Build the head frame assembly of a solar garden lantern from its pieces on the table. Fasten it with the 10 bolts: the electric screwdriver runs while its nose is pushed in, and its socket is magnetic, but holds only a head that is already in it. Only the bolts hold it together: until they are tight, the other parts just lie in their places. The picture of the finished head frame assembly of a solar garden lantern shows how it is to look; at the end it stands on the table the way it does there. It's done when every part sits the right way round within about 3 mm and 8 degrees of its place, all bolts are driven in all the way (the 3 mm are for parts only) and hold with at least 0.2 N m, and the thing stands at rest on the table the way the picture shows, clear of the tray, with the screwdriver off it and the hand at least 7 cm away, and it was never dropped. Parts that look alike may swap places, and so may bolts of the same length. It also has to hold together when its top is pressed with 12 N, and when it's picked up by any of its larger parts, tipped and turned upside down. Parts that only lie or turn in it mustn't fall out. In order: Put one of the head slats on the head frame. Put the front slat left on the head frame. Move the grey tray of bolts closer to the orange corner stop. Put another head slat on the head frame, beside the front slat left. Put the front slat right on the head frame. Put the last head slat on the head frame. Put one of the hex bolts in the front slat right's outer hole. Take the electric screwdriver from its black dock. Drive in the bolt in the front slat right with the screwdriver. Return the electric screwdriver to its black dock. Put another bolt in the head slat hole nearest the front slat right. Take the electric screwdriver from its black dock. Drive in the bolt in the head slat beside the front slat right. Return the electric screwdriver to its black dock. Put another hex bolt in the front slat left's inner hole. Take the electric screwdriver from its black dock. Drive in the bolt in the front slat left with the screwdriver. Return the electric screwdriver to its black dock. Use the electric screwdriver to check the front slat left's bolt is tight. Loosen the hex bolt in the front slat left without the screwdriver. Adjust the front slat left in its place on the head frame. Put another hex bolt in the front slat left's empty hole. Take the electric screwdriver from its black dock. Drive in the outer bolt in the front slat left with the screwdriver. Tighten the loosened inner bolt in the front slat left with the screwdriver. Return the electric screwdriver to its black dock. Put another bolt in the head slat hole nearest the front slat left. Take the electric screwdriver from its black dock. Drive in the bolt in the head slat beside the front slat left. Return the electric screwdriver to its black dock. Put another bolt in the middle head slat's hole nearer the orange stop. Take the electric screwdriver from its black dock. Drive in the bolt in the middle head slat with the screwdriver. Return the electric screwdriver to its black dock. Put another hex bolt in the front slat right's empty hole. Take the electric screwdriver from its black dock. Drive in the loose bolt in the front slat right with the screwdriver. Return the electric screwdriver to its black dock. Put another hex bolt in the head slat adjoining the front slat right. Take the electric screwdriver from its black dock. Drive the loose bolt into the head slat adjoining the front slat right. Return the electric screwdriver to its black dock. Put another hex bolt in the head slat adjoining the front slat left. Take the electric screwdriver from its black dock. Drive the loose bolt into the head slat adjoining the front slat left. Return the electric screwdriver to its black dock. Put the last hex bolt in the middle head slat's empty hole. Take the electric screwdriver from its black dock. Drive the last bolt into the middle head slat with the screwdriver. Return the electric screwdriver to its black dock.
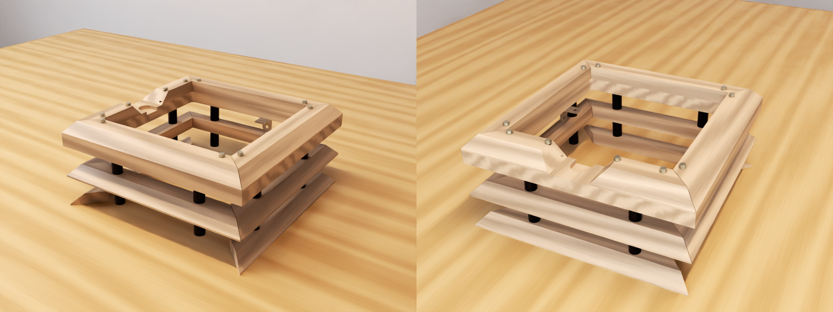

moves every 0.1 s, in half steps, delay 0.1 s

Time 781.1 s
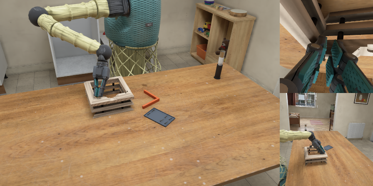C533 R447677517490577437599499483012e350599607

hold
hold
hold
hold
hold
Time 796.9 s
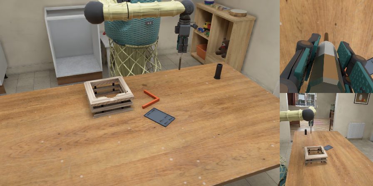C533 R561634576501600500502500400031e442580557

R407498449500518500500
R407498449500518500500e404510521
R409498451498516501500
R410500452500516503500e413512526
R411498454501518502500
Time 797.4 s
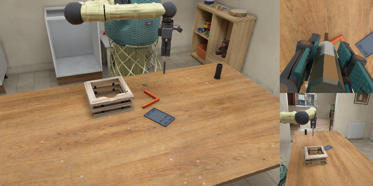C533 R536635563501600500487501401031e415582562

R411498451501518502500
R412494448500516500500e421510533
R410496449500516500500
R410498449498516501500
R411498451498518501500e434512536
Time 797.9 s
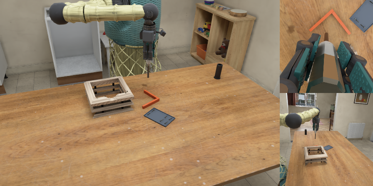C533 R512634549502600501471502404031e393585571

R413496452501518502500
R410496449501516502500
R412496448498516501500e446514538
R410496446498518501500
R412494448500516500500
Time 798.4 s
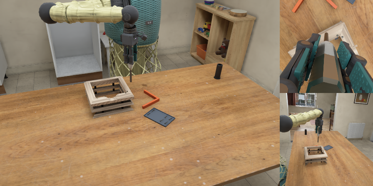C533 R487634535501600501457502410031e376588581

R413488450500516500500
R414492454498516501500
R417494451498518501500
R421496450501516502500
R428496455501514502500
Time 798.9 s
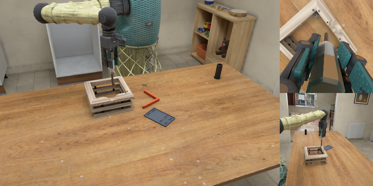C533 R463633522502600501443502418031e365590591

R434498463498512501500
R445502470498510501500
R458508477498508501500
R475520485498506501500e492514506
R489524493
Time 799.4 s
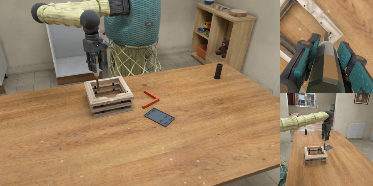C533 R447635512502600501434502425031e361591595

R499520498
R503510500
hold
hold
hold
